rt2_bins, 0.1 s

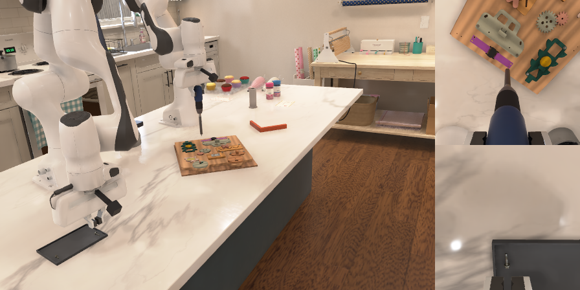R 423 -578 50, 0 0 -100, -13 -99 0, 6. L 298 122 225, 2 0 -100, -21 -98 0, 34. Camera 1167 -1151 567, -50 80 -35, 86 51 -6

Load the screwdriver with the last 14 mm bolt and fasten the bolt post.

0 128 128 125 134 128 128 229 128 128 126 128 128 128 177
